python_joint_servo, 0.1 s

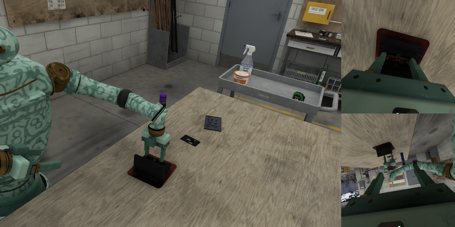R joints 54 13 -9 122 132 -128 -154, 450 -55 258, 0 88 -48, -100 0 1, 81. L joints 67 48 -43 89 114 -133 -7, 561 350 62, 0 -1 -100, 99 10 0, 64. Torso joints 208. Base. Camera 1038 -373 784, -43 75 -50, 84 54 9
right.servo_j([0.937, 0.227, -0.162, 2.131, 2.306, -2.237, -2.691])
right.gripper.move(0.081)
left.servo_j([1.167, 0.837, -0.754, 1.561, 1.995, -2.315, -0.128])
left.gripper.move(0.064)
torso.move(0.208)
base.move(0.000, 0.000, 0.000)

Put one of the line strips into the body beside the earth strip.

left.servo_j([1.154, 0.835, -0.749, 1.562, 1.979, -2.303, -0.138])
left.gripper.move(0.061)
